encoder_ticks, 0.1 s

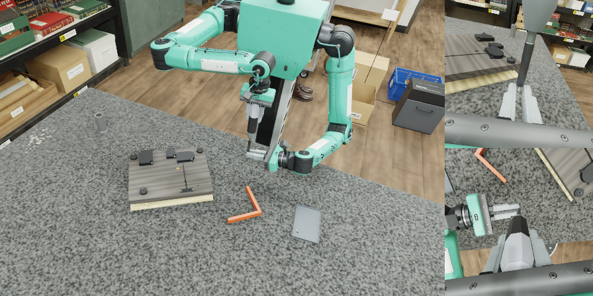R joints 87 11 -80 103 88 -100 86, 487 55 1058, 1 0 -100, 9 -100 0, 32. L joints 8 19 -14 103 94 -76 109, 489 66 880, 0 -98 -21, -100 0 0, 10. Torso joints 663. Base. Camera 1359 272 1751, -67 -25 -69, -40 91 6
3033,2178,1143,3215,3051,908,3023,32,2137,2261,1886,3219,3114,1179,3288,10,663,0,0,2048

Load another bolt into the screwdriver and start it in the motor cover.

3033,2178,1144,3216,3053,908,3024,22,2137,2261,1886,3219,3114,1179,3288,16,663,0,0,2048
